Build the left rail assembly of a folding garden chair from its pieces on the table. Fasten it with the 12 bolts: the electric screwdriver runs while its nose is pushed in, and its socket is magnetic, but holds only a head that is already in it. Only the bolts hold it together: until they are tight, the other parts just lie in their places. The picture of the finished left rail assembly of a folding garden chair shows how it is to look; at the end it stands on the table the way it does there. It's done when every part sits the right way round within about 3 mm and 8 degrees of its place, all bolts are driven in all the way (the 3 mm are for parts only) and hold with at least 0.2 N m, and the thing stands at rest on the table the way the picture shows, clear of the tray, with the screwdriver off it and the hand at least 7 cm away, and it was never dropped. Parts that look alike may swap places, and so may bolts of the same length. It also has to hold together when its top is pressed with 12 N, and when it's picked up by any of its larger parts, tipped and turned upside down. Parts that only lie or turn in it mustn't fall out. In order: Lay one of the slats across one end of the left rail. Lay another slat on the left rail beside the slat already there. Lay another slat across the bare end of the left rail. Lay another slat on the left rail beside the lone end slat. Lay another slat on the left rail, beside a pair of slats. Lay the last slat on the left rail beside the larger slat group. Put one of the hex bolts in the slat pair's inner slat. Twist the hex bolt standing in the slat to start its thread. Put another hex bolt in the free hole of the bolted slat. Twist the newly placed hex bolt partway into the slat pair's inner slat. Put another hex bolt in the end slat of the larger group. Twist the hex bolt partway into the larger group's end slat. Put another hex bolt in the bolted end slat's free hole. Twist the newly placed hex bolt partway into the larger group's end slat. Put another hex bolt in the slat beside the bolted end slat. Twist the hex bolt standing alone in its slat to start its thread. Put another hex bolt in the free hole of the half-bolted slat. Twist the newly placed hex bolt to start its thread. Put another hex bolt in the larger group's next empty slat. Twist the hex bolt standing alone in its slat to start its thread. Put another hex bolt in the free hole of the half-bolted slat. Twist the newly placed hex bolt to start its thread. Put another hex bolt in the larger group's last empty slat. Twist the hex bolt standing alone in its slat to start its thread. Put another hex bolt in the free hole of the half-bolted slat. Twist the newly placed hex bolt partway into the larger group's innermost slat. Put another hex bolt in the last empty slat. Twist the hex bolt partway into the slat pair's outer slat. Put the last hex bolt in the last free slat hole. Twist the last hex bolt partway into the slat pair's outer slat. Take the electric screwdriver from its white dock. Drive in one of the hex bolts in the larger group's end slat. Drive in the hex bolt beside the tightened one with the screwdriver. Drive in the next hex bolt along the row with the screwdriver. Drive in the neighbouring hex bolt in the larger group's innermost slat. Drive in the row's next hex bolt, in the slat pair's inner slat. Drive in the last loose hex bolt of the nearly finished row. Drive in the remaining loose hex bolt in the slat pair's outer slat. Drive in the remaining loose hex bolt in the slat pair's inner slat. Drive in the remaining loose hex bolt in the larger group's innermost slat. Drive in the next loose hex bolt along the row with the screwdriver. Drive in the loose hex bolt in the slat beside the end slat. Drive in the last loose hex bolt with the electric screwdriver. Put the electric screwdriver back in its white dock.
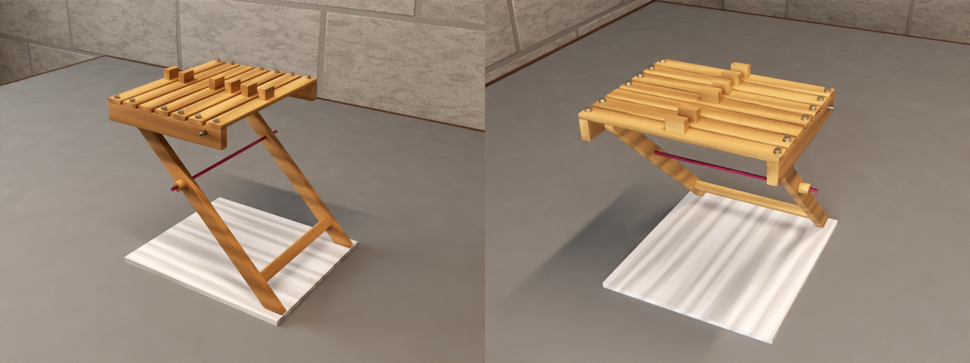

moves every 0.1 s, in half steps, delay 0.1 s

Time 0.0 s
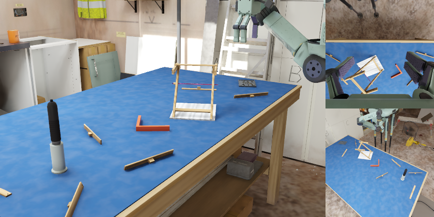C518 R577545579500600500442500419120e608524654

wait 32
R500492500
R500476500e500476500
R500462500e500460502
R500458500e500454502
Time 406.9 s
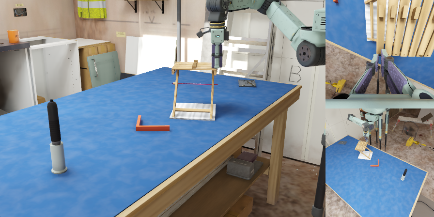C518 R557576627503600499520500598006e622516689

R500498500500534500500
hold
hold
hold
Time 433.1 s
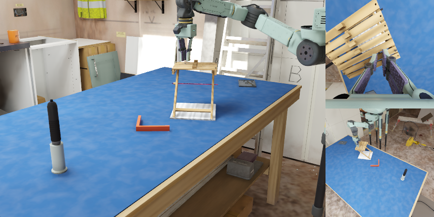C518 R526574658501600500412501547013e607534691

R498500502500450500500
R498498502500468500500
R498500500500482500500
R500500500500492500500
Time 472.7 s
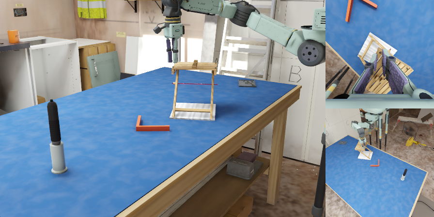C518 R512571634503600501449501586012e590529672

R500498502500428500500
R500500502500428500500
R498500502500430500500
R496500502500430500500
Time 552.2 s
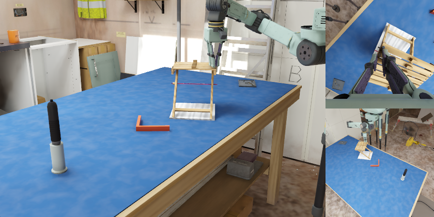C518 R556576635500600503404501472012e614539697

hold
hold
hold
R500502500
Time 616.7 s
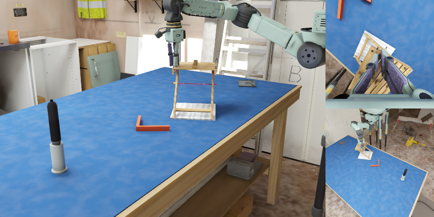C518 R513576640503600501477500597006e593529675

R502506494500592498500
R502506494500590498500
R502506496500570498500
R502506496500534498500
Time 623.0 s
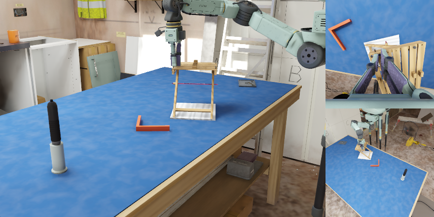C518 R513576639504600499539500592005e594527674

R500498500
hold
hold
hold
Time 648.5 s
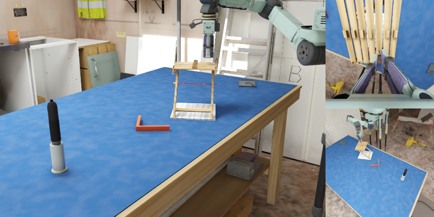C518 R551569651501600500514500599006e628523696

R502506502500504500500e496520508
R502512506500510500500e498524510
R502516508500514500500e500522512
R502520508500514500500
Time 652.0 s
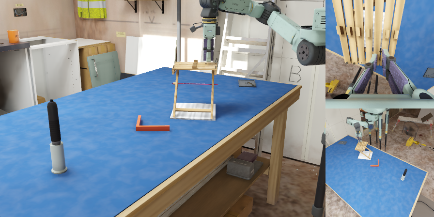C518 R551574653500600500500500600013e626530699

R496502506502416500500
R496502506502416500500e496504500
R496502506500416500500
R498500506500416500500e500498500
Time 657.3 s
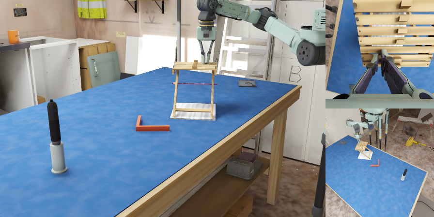C518 R549577656500600501401500515006e624537701

hold
hold
hold
hold
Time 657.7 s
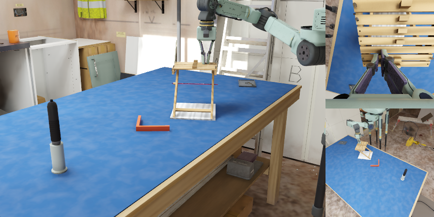C518 R549577656500600501401500515006e624537701

hold
hold
hold
hold
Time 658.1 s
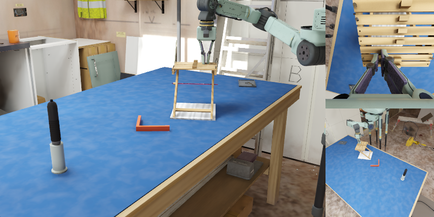C518 R549577656500600501401500515006e624537701

hold
R502500500
R502496500
R502490502
R500484500
R500484500
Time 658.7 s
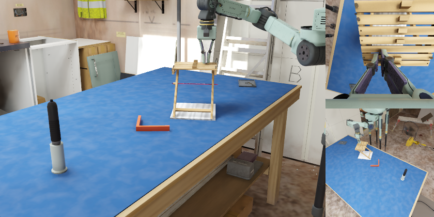C518 R549575656501600501401500514006e624536700

R500484498
R504482496500494500500
R508480486500488502500
R514482474500480500500
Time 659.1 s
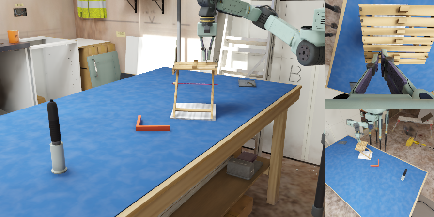C518 R549572655500600501401500512006e623535700

R520490464500470500500
R522498458502464500500
R524502454502462500500
R520502458500468500500
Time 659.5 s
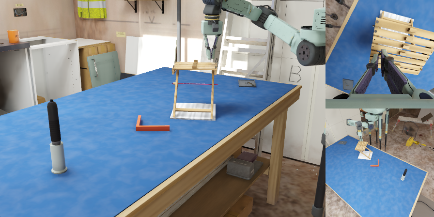C518 R554570646499600503401500486006e622535699

R516504466500474500500
R510506478500482498500
R506506490500492498500
R502506498
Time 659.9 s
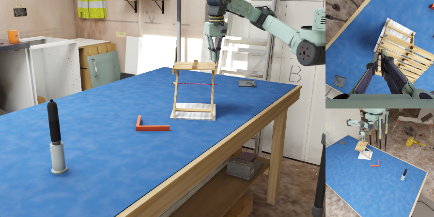C518 R557571641500600503404500473006e620535699

hold
hold
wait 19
R500502498
R500504498
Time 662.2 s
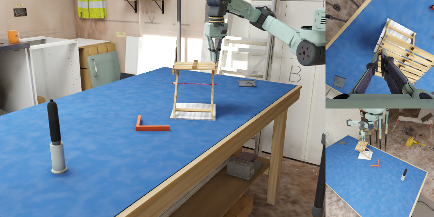C518 R557572641500600503404500473006e620536699

R500506498
R500508498
R500506498500500498500
R500506498
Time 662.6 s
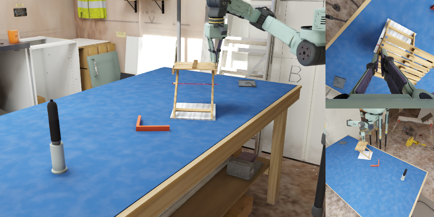C518 R557573640500600502404500473006e620536699

R500504500
R500504500
R500504500
R500504500
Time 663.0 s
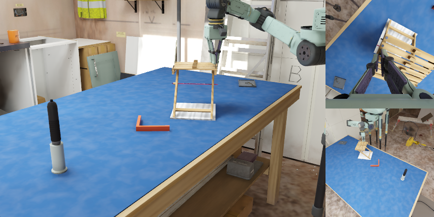C518 R557574640501600502404501473006e619537699

R500504500
R500504500
R500504500
R502504500
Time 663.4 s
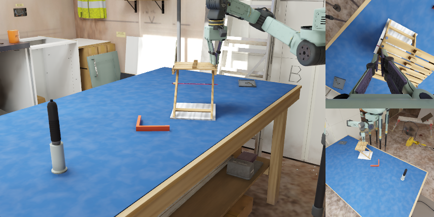C518 R557575640501600503404501473006e619537699

R502504500
R500504500
hold
hold
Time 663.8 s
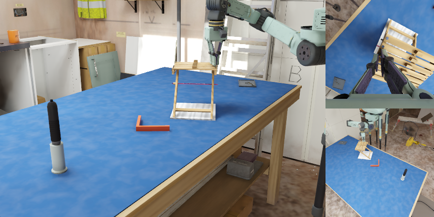C518 R557575640500600503404501473006e620537699

hold
hold
hold
Re504494500
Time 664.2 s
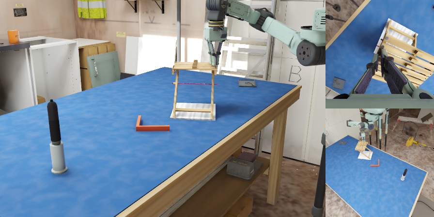C518 R557575640501600503404501473006e620537699

hold
hold
R500502502
R498502502
R500504502
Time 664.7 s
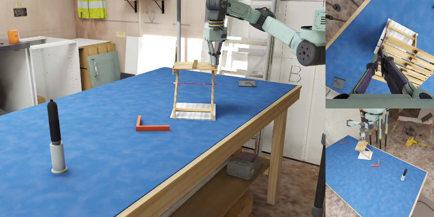C518 R557576640501600502404501473006e620537699

hold
R502504500
hold
R502502498
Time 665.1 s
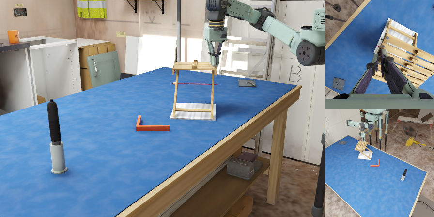C518 R557576640500600502404501473006e620537699

R500502496
R498504496
hold
R496502500
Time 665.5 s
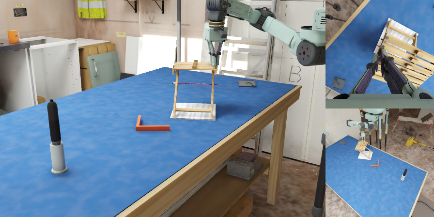C518 R557576640501600503404501473006e620537699

hold
R498502502
R502504502
hold
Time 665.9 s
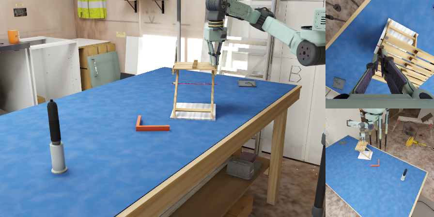C518 R557576640501600502404501473006e620537699

R504502500
R502502498
R500504498
R498504500500514500500
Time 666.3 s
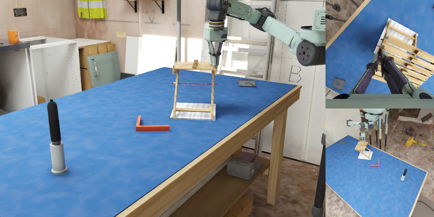C518 R557576640500600503404501473006e620537699

R502502500500540500500
R504502500500558500500
R504504500500562500500
R504504498500562500500
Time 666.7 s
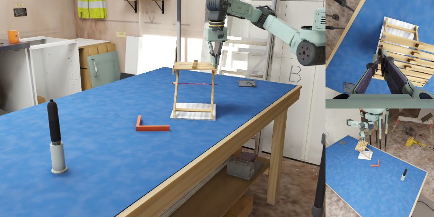C518 R558576641501600503400501502006e622533699

R504502498500562500500
R504504498500564500500
R504504498498562500500
R502502496500562500500
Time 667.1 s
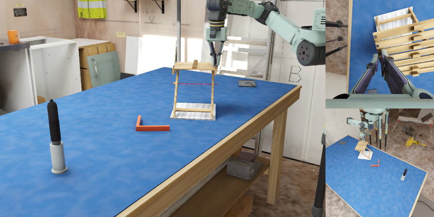C518 R558576640502600502411501546006e625528698

R502502496500562500500
R502504496500564500500
R502504496498562500500
R502504496500562500500
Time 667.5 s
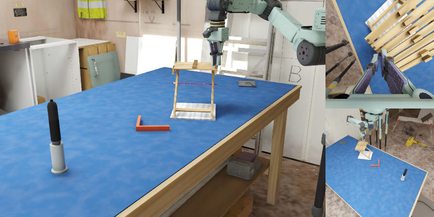C518 R559576640502600501440501580006e628522696

R502502494500562500500
R500504494500564500500
R500504494500562500500
R500504496500562500500
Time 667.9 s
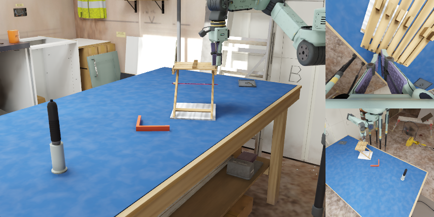C518 R560576639503600500476501597006e630517694

R498504496500562500500
R498504496500562500500
R498504496500564500500
R498504496500546500500
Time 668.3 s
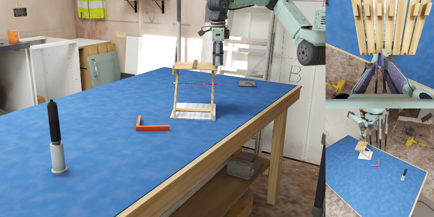C518 R560576638502600499526500596006e632510690

R498504498500522500500
hold
hold
hold
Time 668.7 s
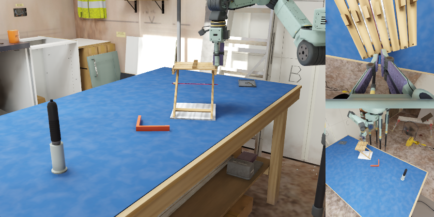C518 R559576638502600499541500591006e632510690

Re496510508
hold
hold
R500504500498500500514
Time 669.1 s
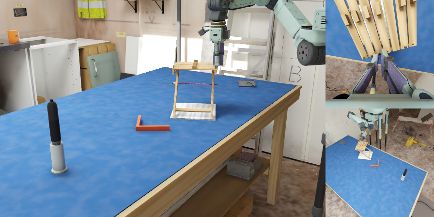C518 R559576638502600499541500591006e632511690

R500504500500500500506
hold
hold
R500498500498494500500
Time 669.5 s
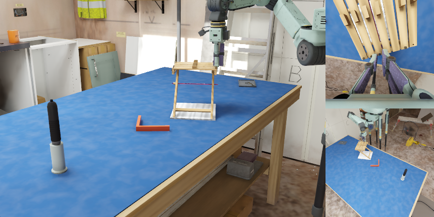C518 R559576638502600499541500591012e632511691

R500496502498482500500
R500496502498468500500
R500498502500452500500
R500500504500440500500
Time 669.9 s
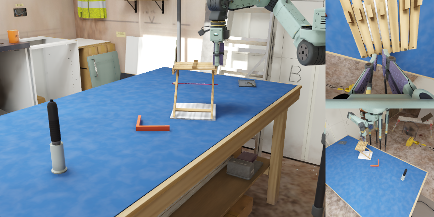C518 R560576638502600498525501597012e631515693

R500502504500438500500
R500502504500438500500
R498500504500438500500
R498500504500438500500
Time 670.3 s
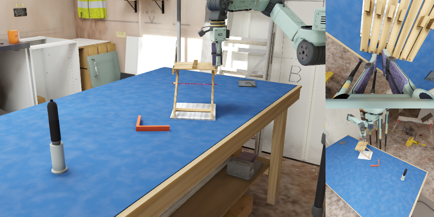C518 R560576639503600499480501598012e628522696

R498500504500438500500
R498500502500438500500
R496500502500438500500
R496500502500436500500
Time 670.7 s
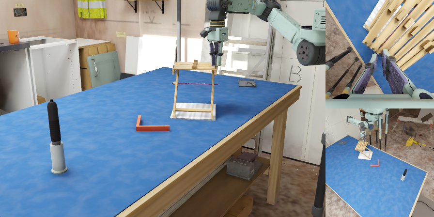C518 R559576640503600500443502582012e626526697

R498500502500438500500
R498500502500438500500
R496502502500436500500
R496502500502438500500
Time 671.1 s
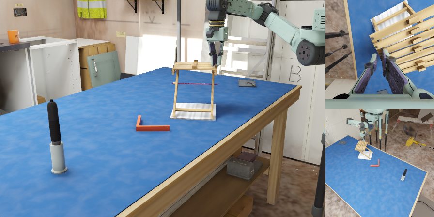C518 R558576640502600501410502543012e622533699

R496500500502438500500
R496500500500436500500
R496500500500436500500
R498500500500444500500
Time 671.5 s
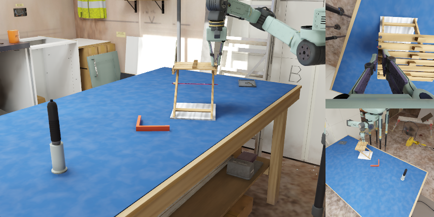C518 R557576640502600502400502498012e619538699

R498500498500460500500
R498500498500476500488
hold
hold
